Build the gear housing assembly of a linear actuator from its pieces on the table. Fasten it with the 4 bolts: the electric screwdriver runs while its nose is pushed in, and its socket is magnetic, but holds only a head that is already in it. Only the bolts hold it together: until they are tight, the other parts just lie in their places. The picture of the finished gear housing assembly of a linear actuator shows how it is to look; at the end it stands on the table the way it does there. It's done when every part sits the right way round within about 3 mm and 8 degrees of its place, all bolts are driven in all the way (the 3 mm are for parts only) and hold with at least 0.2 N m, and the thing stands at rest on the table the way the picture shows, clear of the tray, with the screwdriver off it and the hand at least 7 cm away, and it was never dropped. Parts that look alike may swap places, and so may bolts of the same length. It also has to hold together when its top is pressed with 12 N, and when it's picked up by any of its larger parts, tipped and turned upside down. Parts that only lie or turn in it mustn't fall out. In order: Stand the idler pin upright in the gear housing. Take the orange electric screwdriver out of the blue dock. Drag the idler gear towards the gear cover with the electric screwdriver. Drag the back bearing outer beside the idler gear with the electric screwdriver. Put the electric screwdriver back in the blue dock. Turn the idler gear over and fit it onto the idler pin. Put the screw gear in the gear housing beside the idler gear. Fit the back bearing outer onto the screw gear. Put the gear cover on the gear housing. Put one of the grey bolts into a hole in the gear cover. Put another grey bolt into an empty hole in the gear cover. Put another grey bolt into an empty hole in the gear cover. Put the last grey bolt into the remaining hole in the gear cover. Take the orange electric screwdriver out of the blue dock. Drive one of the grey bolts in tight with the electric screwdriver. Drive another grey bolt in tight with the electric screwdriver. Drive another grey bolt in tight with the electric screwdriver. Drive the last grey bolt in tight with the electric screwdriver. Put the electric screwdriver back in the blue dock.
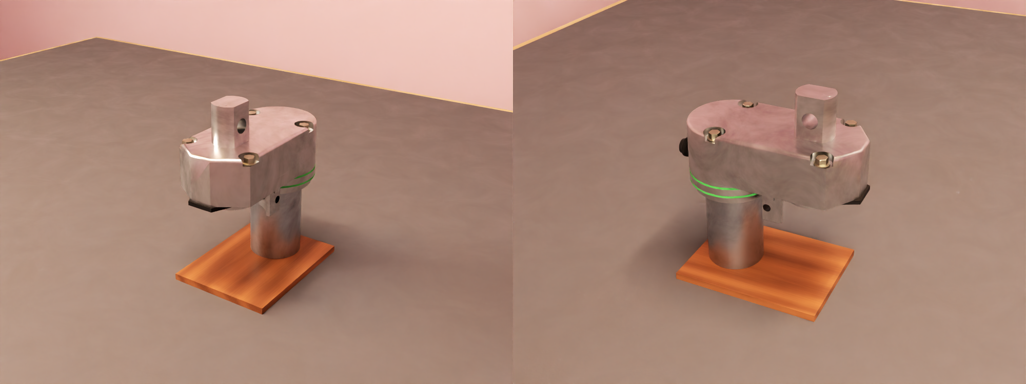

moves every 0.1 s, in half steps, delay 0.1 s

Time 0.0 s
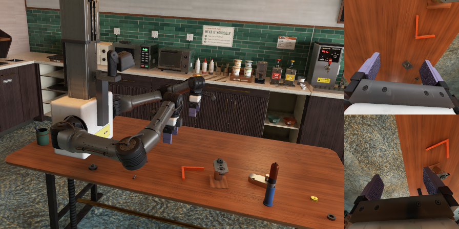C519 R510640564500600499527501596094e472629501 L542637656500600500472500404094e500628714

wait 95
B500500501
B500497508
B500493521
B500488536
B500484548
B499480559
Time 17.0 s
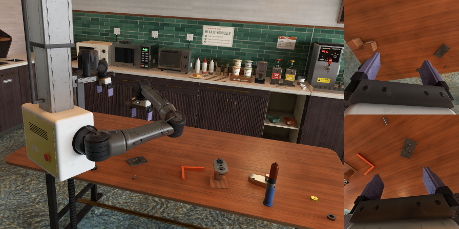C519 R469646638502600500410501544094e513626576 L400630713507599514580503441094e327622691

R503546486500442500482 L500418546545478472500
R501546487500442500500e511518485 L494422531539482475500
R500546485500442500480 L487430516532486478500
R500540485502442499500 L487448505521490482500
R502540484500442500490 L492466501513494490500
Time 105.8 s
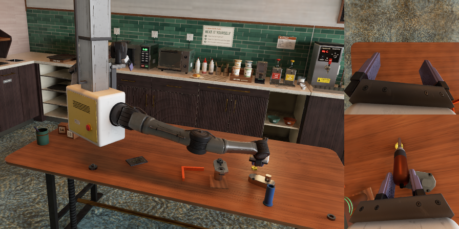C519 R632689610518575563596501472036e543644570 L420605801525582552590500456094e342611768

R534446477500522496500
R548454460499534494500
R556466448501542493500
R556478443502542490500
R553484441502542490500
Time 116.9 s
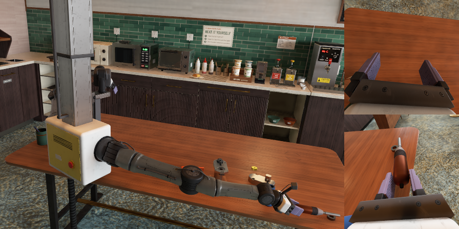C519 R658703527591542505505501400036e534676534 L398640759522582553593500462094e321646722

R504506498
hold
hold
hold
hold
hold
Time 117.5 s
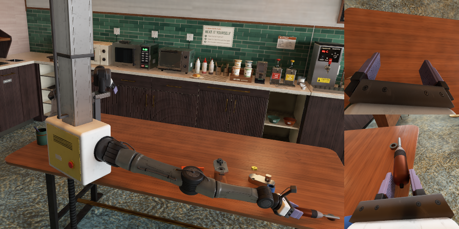C519 R658705526591541505505501400036e535677536 L398640759522582553593500462094e321646722

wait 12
R502500499
R500508500
R498518501
R499518503499498498500
R501514506499494498500
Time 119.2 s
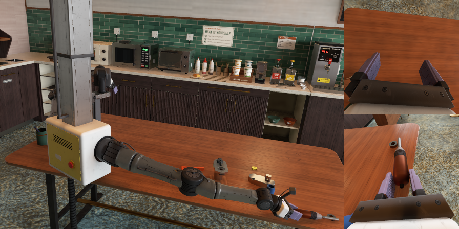C519 R657708527591541505505501400036e534678535 L398640759522582553593500462094e321646722

R502506510501492497500
R501500513501492497500
R501496513499490498500
R499498513499490498500
R500498515502488499500
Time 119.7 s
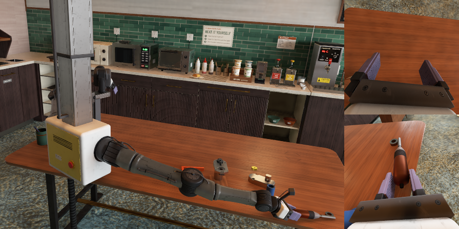C519 R657710529590541512513500401036e535680537 L398640759522582553593500462094e321646722

R500498515500490500500
R501496517501490497500
R500496515499492498500
R498498516501492497500
R500498515501492497500
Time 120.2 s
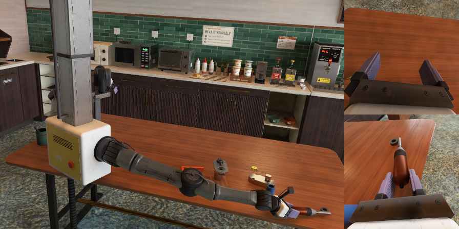C519 R656710534589541520521501402036e535680537 L398640759522582553593500462094e321646722

R500498515501490497500
R499496518500490500500
R498496516499492498500
R498496516501490497500
R499498513501490497500
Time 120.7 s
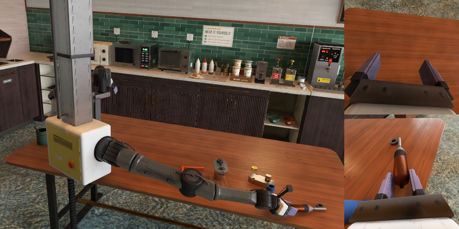C519 R656710538587541527529500404036e535681537 L398640759522582553593500462094e321646722

R499498518502490499500
R500498515500492500500
R498498512500492500500
R500496504501496497500
R501498502
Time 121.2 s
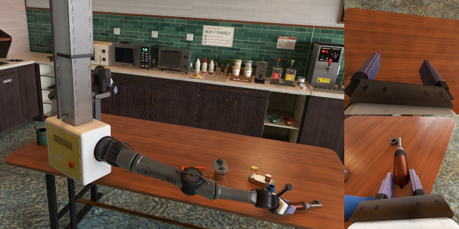C519 R655710541585542533536501407036e535680539 L398640759522582553593500462094e321646722

hold
hold
hold
hold
hold
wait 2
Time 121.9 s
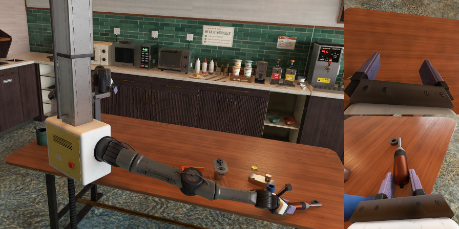C519 R655710541585541533536501407036e535681539 L398640759522582553593500462094e321646722

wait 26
R503486497
R503470492
R502450490501504502500
R503438492499508507500
R503426501497514514500
R503416512498520520500
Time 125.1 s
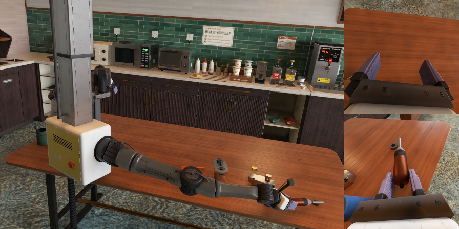C519 R655701540584545531534501406036e535676535 L398640759522582553592500462094e321646722

R503422527497524523500
R503442553496526526500
R502470566497526523500
R500498561496522517500
R500520541498514510500
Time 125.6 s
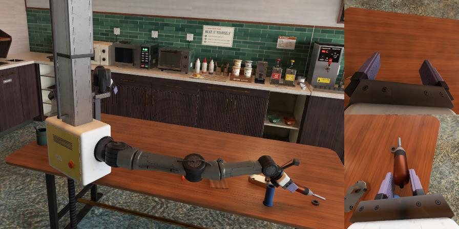C519 R655685549576564511512503401036e538664544 L398640759521582553593500462094e321646722

R501526517
R501520502500500500500
R502508499
R503498503499500498500
R503496503
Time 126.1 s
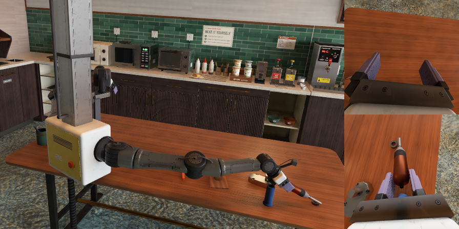C519 R654690554573568505505502400036e539665549 L398640759521582553592500462094e321646722

hold
hold
hold
hold
hold
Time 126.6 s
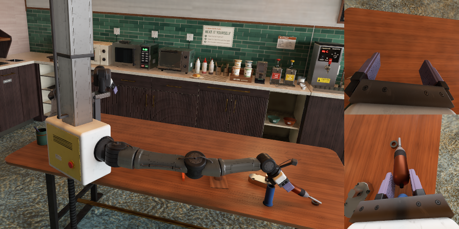C519 R655690554573568505505501400036e539665550 L398640759522582553593500462094e321646722

hold
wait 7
R502500499
R503512501
R503522501
R502520510
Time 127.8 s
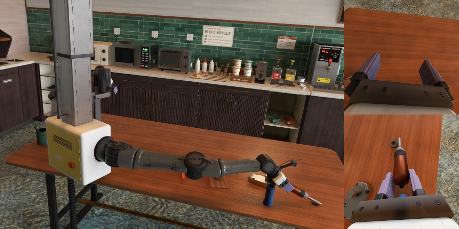C519 R655692554573568505505501400036e539666549 L398640759522582553593500462094e321646722

R501510517
R500502526
R502498530500498500500
R501496534500498500500
R501494539500500500500
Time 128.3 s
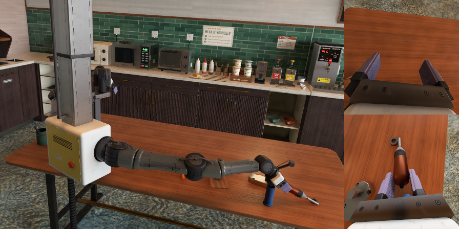C519 R654695560572569505505501400036e539668550 L398640759521582553593500462094e321646722

R500494537
R502496536
R501498532502498499500
R500498530502496499500
R501498523501496497500
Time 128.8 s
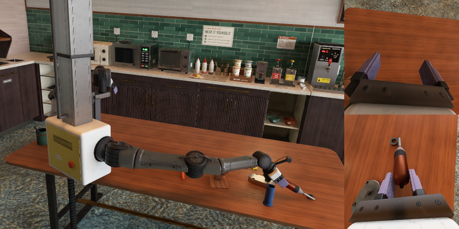C519 R654694569572569505505501400036e540667555 L398640759521582553593500462094e321646722

R502500519
R502498510499498498500
hold
hold
R502498499501498497500
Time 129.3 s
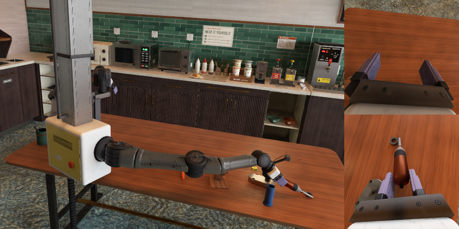C519 R654695572572569506507501400036e540667556 L398640759522582553593500462094e321646722

R502498499
hold
hold
hold
hold
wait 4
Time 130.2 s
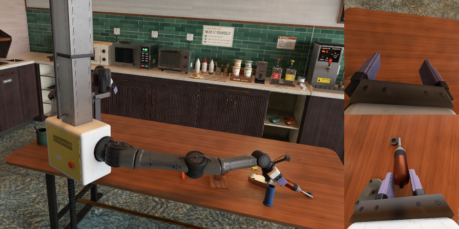C519 R654695572572569506508501400036e540668556 L398640759522582553593500462094e321646722

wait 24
R506496504499496498500
R508496509499492498500
R508496514501490497500
R503496512501488497500
R498496512501488497500
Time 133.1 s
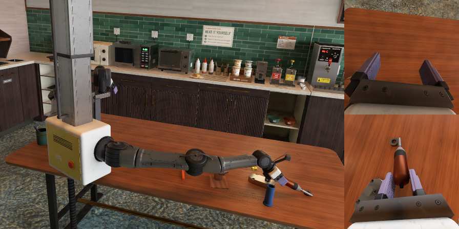C519 R655694574572569510513501401036e540667559 L398640759522582553593500462094e321646722

R498498512502488499500
R499498513500488500500
R501498517501488497500
R500498515501488497500
R498500512501488497500
